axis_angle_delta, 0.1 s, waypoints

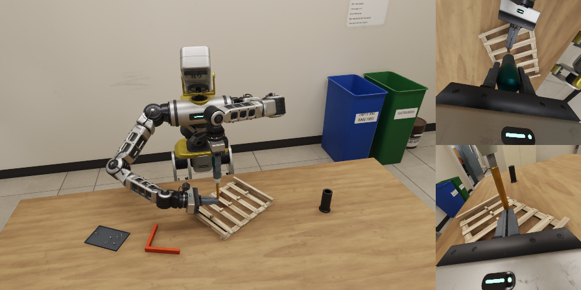R 445 5 88, 0 98 -19, 100 0 0, 2. L 444 16 261, 0 1 -100, -100 -6 0, 37. Base. Camera 1445 -112 931, -86 12 -50, 15 99 -4

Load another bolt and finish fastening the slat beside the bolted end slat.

right position: 0.0 0.0 0.0; rotation: 0.98 -0.18 -0.02 0.2; gripper: 0.0
left position: 0.0 0.0 -0.1; rotation: 0.01 0.06 1.00 2.1; gripper: 2.7
base: 0.1 0.0 0.0
